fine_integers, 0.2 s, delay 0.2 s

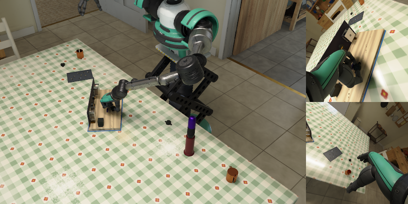R 317 -440 319, 0 0 -100, 100 0 0, 96, tips 15 -12 123, 21 106 124, 4 106 125, -13 107 122, -28 104 102. L 488 88 20, 0 0 -100, -30 95 0, 11, tips 17 -29 106, 17 -65 108, 6 -45 63, -10 -43 56, -22 -42 51. Base. Camera 989 1219 1069, -43 -64 -63, -83 56 -1
31735,-43962,31861,22192,22187,-22,9600,1494,-1194,12309,2112,10564,12424,394,10618,12530,-1255,10667,12163,-2816,10435,10223,48798,8827,2022,4764,-31007,-24,1109,1708,-2871,10608,1747,-6478,10782,633,-4483,6275,-994,-4283,5586,-2176,-4192,5059,0,0,0

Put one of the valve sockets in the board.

31735,-43968,31858,22191,22186,-21,9600,1493,-1193,12310,2113,10562,12425,394,10616,12531,-1256,10666,12164,-2816,10434,10224,48866,8906,1689,4767,-31008,-28,0,1708,-3373,10404,1854,-5679,10442,635,-4477,6262,-1006,-4309,5574,-2140,-4193,5053,0,1,0
